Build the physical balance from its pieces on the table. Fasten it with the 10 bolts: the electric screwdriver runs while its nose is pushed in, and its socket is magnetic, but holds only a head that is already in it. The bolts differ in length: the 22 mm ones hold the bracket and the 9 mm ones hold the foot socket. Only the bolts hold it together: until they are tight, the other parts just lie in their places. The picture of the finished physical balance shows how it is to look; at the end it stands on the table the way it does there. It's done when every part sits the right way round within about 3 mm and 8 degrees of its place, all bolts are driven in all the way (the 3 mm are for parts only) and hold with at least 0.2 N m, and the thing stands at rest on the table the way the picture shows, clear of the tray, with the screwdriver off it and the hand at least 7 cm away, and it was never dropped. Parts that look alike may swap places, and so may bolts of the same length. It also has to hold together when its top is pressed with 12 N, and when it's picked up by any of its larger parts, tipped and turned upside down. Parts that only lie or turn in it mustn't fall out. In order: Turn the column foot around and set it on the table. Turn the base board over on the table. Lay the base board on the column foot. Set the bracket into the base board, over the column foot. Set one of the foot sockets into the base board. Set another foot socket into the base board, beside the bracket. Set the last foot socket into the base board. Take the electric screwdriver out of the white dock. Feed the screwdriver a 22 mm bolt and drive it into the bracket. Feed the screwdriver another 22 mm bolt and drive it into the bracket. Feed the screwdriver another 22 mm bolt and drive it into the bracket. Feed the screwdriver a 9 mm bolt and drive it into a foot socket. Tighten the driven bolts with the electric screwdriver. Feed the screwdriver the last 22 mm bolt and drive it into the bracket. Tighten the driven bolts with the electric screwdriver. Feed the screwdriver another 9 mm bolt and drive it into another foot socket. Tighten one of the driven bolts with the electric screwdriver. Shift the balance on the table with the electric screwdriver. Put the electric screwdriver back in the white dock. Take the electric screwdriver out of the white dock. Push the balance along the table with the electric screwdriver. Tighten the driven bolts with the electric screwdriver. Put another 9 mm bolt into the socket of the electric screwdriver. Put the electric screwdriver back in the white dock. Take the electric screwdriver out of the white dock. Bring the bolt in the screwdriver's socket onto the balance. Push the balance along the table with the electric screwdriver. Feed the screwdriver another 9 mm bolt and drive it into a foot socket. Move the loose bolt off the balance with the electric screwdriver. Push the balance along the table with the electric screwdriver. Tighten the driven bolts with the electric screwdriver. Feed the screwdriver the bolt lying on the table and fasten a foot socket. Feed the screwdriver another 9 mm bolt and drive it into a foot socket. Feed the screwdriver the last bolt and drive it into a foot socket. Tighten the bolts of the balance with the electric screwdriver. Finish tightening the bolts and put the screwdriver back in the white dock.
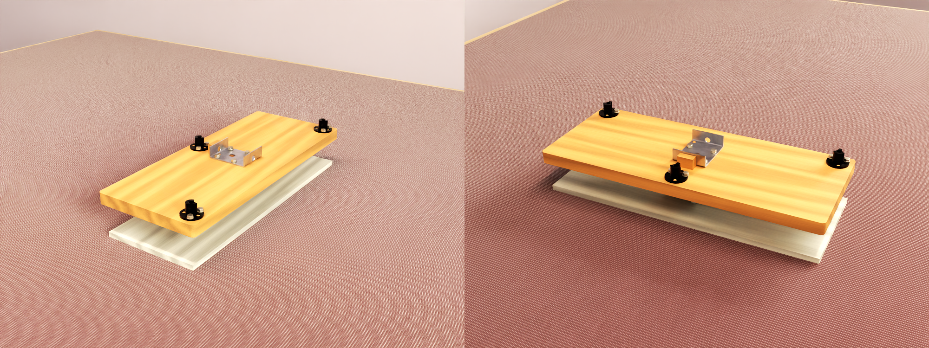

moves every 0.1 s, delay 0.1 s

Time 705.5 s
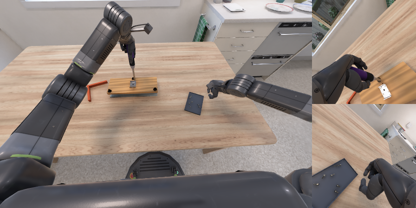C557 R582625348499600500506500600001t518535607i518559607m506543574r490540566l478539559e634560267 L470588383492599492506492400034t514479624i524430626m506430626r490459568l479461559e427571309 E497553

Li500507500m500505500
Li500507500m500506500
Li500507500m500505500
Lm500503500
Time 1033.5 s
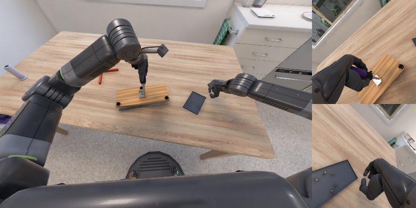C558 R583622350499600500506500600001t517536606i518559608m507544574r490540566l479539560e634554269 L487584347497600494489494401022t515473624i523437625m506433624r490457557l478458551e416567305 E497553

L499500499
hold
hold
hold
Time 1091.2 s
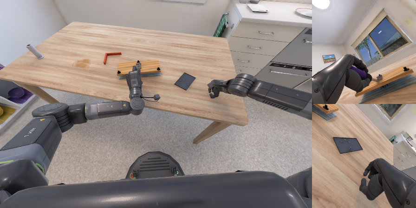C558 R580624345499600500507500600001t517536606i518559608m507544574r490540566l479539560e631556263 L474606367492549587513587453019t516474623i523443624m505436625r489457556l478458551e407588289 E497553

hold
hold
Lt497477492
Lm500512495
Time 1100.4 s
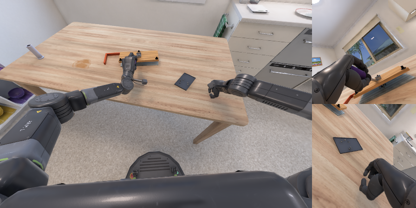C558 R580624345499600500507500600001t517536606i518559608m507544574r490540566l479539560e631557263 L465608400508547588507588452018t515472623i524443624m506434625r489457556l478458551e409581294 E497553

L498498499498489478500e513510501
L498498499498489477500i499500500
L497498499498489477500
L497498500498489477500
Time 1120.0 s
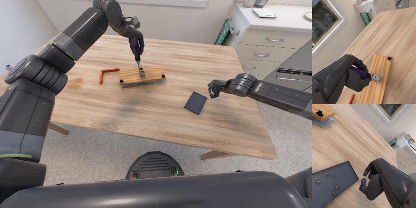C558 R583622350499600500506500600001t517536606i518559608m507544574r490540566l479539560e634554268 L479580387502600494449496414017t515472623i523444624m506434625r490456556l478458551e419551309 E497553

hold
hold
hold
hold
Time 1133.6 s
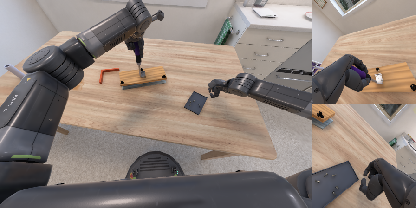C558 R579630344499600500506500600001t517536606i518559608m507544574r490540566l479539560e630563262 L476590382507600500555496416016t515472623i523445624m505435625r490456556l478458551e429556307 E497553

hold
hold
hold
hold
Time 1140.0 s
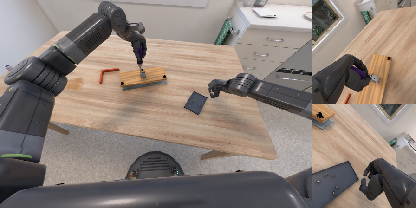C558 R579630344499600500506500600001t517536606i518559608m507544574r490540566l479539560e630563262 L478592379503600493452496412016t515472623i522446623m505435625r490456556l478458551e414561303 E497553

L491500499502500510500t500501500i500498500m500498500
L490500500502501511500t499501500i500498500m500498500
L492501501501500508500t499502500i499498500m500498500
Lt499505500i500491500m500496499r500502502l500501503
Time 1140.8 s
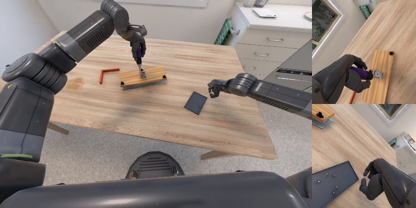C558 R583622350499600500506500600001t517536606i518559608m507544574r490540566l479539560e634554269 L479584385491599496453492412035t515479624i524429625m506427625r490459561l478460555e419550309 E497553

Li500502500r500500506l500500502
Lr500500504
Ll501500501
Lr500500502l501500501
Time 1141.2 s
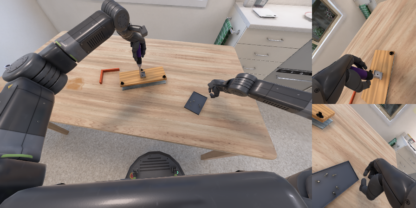C558 R583622350499600500506500600001t517536606i518559608m507544574r490540566l479539560e634554269 L479584385490599496453492412034t515479624i523429626m506429625r490460569l478460558e420550309 E497553

Lr501500500
Lr500500498l500501501
hold
Lt500499500r500500497
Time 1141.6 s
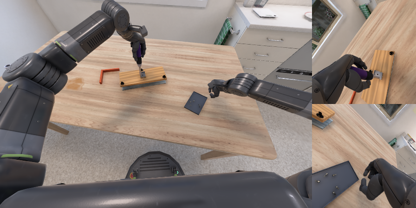C558 R583622350499600500506500600001t517536606i518559608m507544574r490540566l479539560e634554269 L479584385490599496453492412034t515479624i523429625m506429625r490460570l479461559e420550309 E497553

Lm500501500r500500496
L499501498t500496500i500502500m500502500r500500497
Lt501492498i500504499m500504499r500500497l501499498
Lt501485497i500507499m500506498r500500497l501500497
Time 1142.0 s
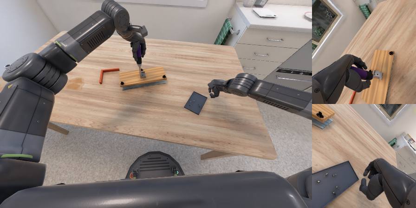C558 R583622350499600500506500600001t517536606i518559608m507544574r490540566l479539560e634554268 L479584385490599496453492412033t515478624i523430625m506430625r490460566l479461559e420550309 E497553

L498501498t502479494i499510498m500510497r500500497l501500497
Lt501480494i499509498m500511496r500500497l500500497
Lt501478493i499511497m499513496r500500497
Lt501479493r500500497l500499498
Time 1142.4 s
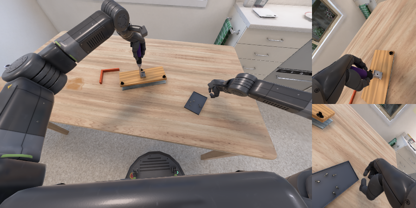C558 R579630344499600500506500600001t517536606i518559608m507544574r490540566l479539560e630563263 L475592379490599496452492412023t516471623i523435625m507432625r490460564l479461556e415559304 E497553

Lr500500497l501499498
Ll501499498
Lr500500497l500499498
Ll500500498
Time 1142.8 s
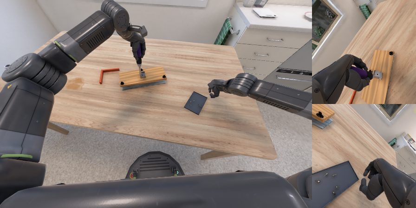C558 R579630344499600500506500600001t517536606i518559608m507544574r490540566l479539560e630563262 L475592379491599496452492412022t516471624i524435625m506433625r490460561l479460554e415559304 E497553

Lr500499497l500499498
Lt500479493
L499502498t501475491i498512496m500514494r500499498l500499499
L498505498t501472489i498513495m500516493r500499498
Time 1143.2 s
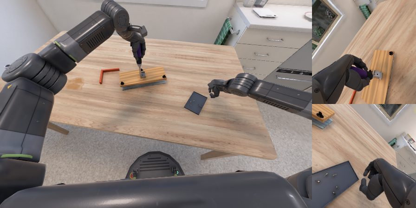C558 R579630344499600500506500600001t517536606i518559608m507544574r490540566l479539560e630563262 L475592379491599496452492412022t516471624i524435625m506433625r490459559l479459551e415559304 E497553

L498509498t501471489
L499510498r500499498
L499510498
L500509498499501500500t497472489i498513496r500499499
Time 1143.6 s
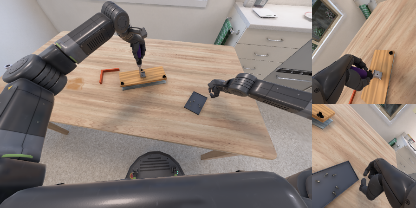C558 R583621350499600500506500600001t517536606i518559608m507544574r490540566l479539560e634554269 L479585385491599496453492412020t520470623i524436624m505433624r490459557l478458551e419551309 E497553

Lt490477490i498513496m501516494r500498499
Lt484485493i498512496m501517493r500498500
Lt484484492
Lt483483492
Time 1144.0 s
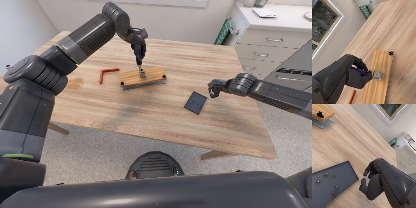C558 R583622350499600500506500600001t517536606i518559608m507544574r490540566l479539560e634554269 L479586385491600497452493412011t527463621i524439624m506434624r489458556l478458551e419552309 E497553

L496506498t482484493i498509497m499515494
L496504499t481485494i498507498m499514495
L497501499t481486494
L497499499i499506498
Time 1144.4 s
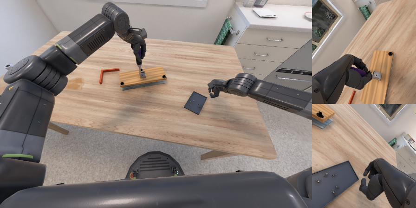C558 R583622350499600500506500600001t517536606i518559608m507544574r490540566l479539560e634554269 L479586385492600497452493413012t526464622i523439624m506434624r489458556l478458551e419552309 E497553

L496499499
Lt482487494m501513494
Li499505498
Lt483487495m500513495
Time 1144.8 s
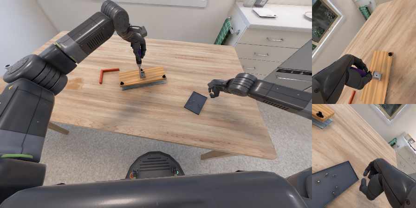C558 R579630344499600500506500600001t517536606i518559608m507544574r490540566l479539560e630563263 L475593379492600496452493413013t525465622i524439624m507434624r489457556l478458551e415559304 E497553

hold
hold
Li499504499
hold
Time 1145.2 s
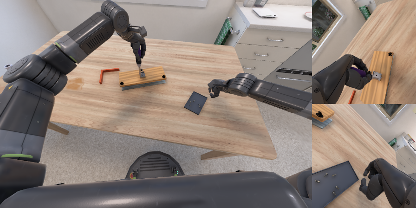C558 R579630344499600500506500600001t517536606i518559608m507544574r490540566l479539560e630563263 L476593379492600496452493413013t524465622i524440624m506434624r489457556l478458551e415559304 E497553

hold
hold
Lm500513495
hold
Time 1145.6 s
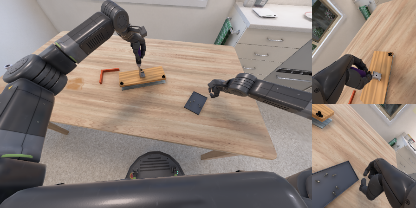C558 R583622350499600500506500600001t517536606i518559608m507544574r490540566l479539560e634554268 L479585385492600496452493413013t524465622i524439624m506433624r489457556l478458551e419551309 E497553

Li500503499
hold
Lm499512495r501500499
hold
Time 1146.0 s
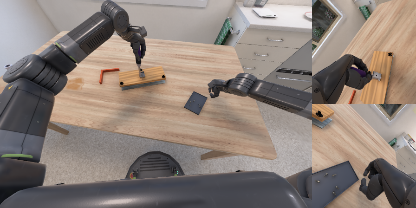C558 R579630344499600500506500600001t517536606i518559608m507544574r490540566l479539560e630563263 L475593379492600496452493413014t524465622i524440624m507433624r489457556l478458551e415559304 E497553

hold
Lt484486494i499502499
hold
Lm500513495
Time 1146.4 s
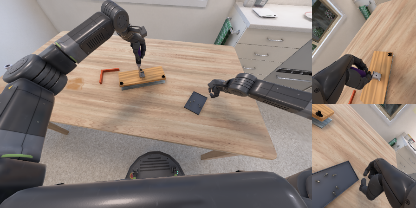C558 R583622350499600500506500600001t517536606i518559608m507544574r490540566l479539560e634554269 L479585385492600496452492413014t523465622i524440624m507433624r489457556l478458551e419551309 E497553

hold
hold
Lm499512495
hold
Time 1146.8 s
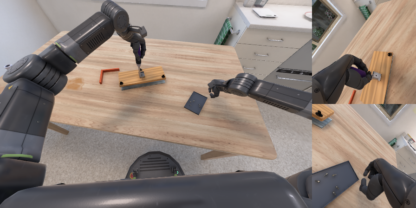C558 R583622350499600500506500600001t517536606i518559608m507544574r490540566l479539560e634554268 L479585385492600496452492413014t523466622i524440624m507433624r489457556l478458551e419551309 E497553

hold
hold
hold
hold
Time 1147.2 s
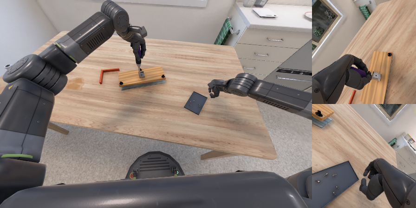C558 R583622350499600500506500600001t517536606i518559608m507544574r490540566l479539560e634554269 L479585385492600496452492413014t523466622i524440624m507433624r489457556l478458551e419551309 E497553

hold
hold
hold
hold
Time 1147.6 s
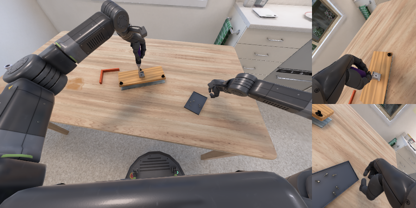C558 R583622350499600500506500600001t517536606i518559608m507544574r490540566l479539560e634554268 L479585385492600496452492413014t523466622i524440623m507433624r489457556l478458551e419551309 E497553

hold
hold
hold
hold
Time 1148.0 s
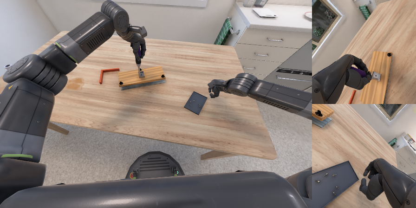C558 R583622350499600500506500600001t517536606i518559608m507544574r490540566l479539560e634554268 L479585385492600496452492413014t523466622i524440623m507433624r489457556l478458551e419551309 E497553

hold
hold
hold
hold
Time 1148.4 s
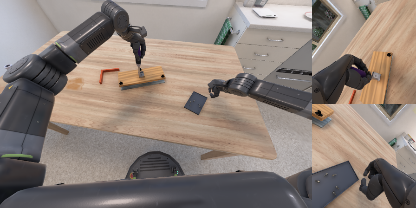C558 R583622350499600500506500600001t517536606i518559608m507544574r490540566l479539560e634554268 L479585385492600496452492413014t523466622i524440623m507433624r489457556l478458551e419551309 E497553

hold
hold
hold
hold
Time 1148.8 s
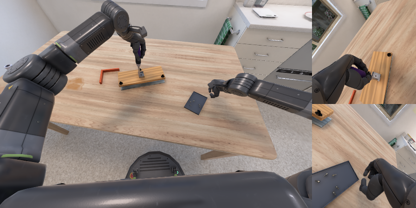C558 R583622350499600500506500600001t517536606i518559608m507544574r490540566l479539560e634554268 L479585385492600496452492413014t522466622i524440623m507433624r489457556l478458551e419551309 E497553

hold
hold
hold
hold
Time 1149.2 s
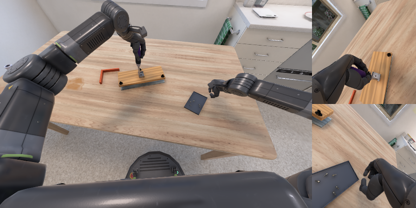C558 R583622350499600500506500600001t517536606i518559608m507544574r490540566l479539560e634554268 L479585385492600496452492413014t522466623i524440623m507433624r489457556l478458551e419551309 E497553

hold
Lm500513495
hold
Li500501500
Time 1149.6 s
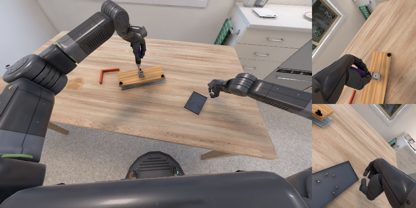C558 R583622350499600500506500600001t517536606i518559608m507544574r490540566l479539560e634554268 L479585385492600496452492413014t522466623i524440623m507433624r489457556l478458551e419551309 E497553

hold
Lm498512496
hold
Lm499512495
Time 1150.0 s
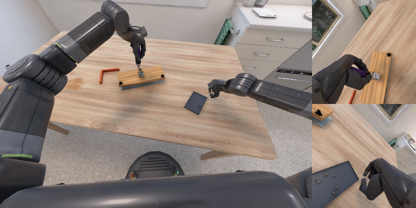C558 R579630344499600500506500600001t517536606i518559608m507544574r490540566l479539560e630563263 L475593379491600496452492413014t522466623i524440624m508433624r489457556l478458551e415559304 E497553

Lm499513495
hold
Lm499513495
hold
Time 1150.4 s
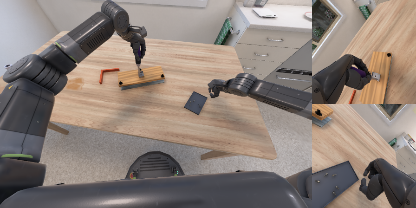C558 R583622350499600500506500600001t517536606i518559608m507544574r490540566l479539560e634554268 L479585385491600496452492413014t522466623i524440624m507433624r489457556l478458551e419551309 E497553

hold
hold
hold
hold
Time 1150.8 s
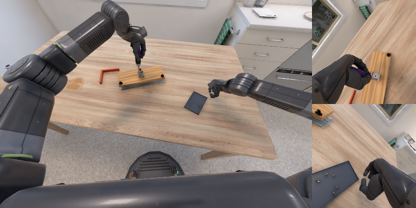C558 R579630344499600500506500600001t517536606i518559608m507544574r490540566l479539560e630563263 L475593379491600496452492413014t522466623i524440624m507433624r489457556l478458551e415559304 E497553

hold
Lt494492498m500507498
Lt499499500i501500500m500501500r500500501
L495499500t500501500i500499500m500499500r500500501
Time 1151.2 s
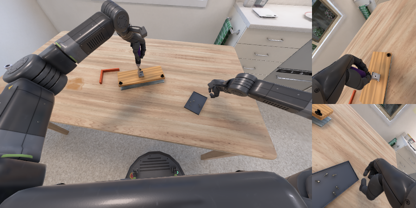C558 R579630344499600500506500600001t517536606i518559608m507544574r490540566l479539560e630563263 L475593379491600496452492413015t522467623i524440624m507433625r489457556l478458551e415559304 E497553

L490498503t499501500i500498500m500499500r500500499
L488498505t498502500i500497500m500498500r500500499
L492498504t497502500i500497500m500498500
Lt497502500i499498500m500497500
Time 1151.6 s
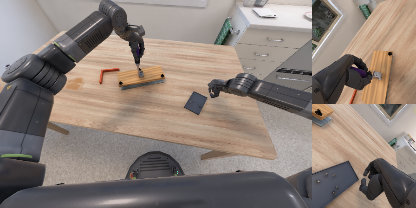C558 R579630344499600500506500600001t517536606i518559608m507544574r490540566l479539560e630563262 L472593381491599496452492413022t524470623i525436624m507430625r489457556l478458551e415559304 E497553

L500500500t497501500i499499500m500499500
Lt497501500m500502500
L499501499
L499501499t497499499
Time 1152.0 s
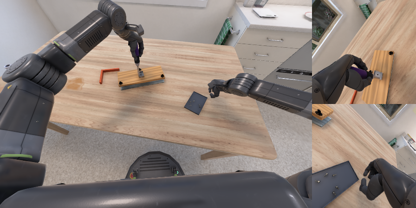C558 R580630344499600500506500600001t517536606i518559608m507544574r490540566l479539560e630563262 L472593381491599496452492413025t522472623i524435624m507429625r489457556l478458551e415559304 E497553

hold
L499501499t498498499
hold
Lt499497500
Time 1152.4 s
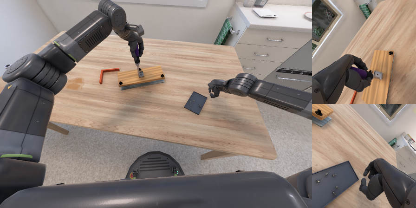C558 R583622350499600500506500600001t517536606i518559608m507544574r490540566l479539560e634554268 L476584387491599496452492413025t521473623i524435624m507431625r489457556l478458551e419551309 E497553

hold
hold
L499501499
Lt499497499
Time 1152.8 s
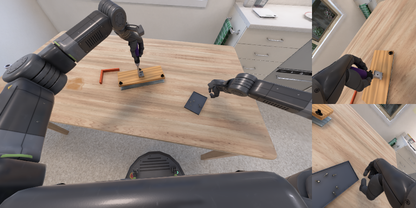C558 R583622350499600500506500600001t517536606i518559608m507544574r490540566l479539560e634554268 L476584387491599496452492413024t521472623i524434624m507431625r489457556l478458551e419551309 E497553

Lt499496499i500501500
Lt500496499
Lt495501501i500497501m499501500r501502505l500502504
L498501498t494504501i500496501m499505500r501503510l501503509
